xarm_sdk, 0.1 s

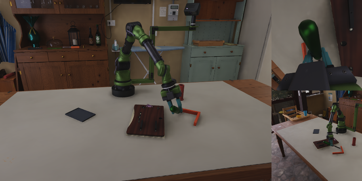R 452 241 70, 19 32 -93, -36 -86 -37, 32. Camera 1257 -93 507, -92 14 -36, 15 99 0
arm.set_servo_cartesian([452.3, 240.9, 70.0, -158.4, -2.9, -24.0])
arm.set_gripper_position(292)

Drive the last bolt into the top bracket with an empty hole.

arm.set_servo_cartesian([454.7, 239.3, 70.8, -158.4, -3.2, -24.0])
arm.set_gripper_position(3)
